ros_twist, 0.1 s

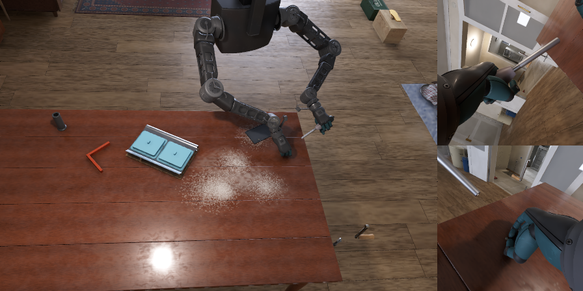R 600 43 -4, -2 27 -96, 100 7 0, 0, tips 18 35 106, 19 56 108, 7 44 66, -10 42 59. L 616 264 108, 55 40 -74, -84 27 -48, 0, tips 36 -62 103, 20 -34 72, 5 -33 71, -9 -30 65. Base. Camera 1377 -787 1419, -53 28 -80, 37 93 8

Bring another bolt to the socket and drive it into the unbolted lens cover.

right_twist: {linear: {x: -0.001, y: -0.033, z: -0.002}, angular: {x: -0.35, y: -0.06, z: 0.00}}
right_gripper: {position: 0.003}
right_thumb: {thumb_x: 0.000, thumb_y: 0.000, thumb_z: 0.000}
right_index: {index_x: 0.000, index_y: 0.000, index_z: 0.000}
right_middle: {middle_x: 0.000, middle_y: 0.000, middle_z: 0.022}
right_ring: {ring_x: 0.000, ring_y: 0.000, ring_z: 0.012}
left_twist: {linear: {x: 0.006, y: -0.096, z: -0.153}, angular: {x: 0.00, y: 0.00, z: 0.00}}
left_gripper: {position: 0.000}
left_thumb: {thumb_x: 0.000, thumb_y: 0.000, thumb_z: 0.000}
left_index: {index_x: 0.000, index_y: 0.000, index_z: 0.000}
left_middle: {middle_x: 0.000, middle_y: 0.000, middle_z: 0.000}
left_ring: {ring_x: 0.000, ring_y: 0.000, ring_z: 0.000}
cmd_vel: {linear: {x: 0.000, y: 0.000}, angular: {z: 0.00}}
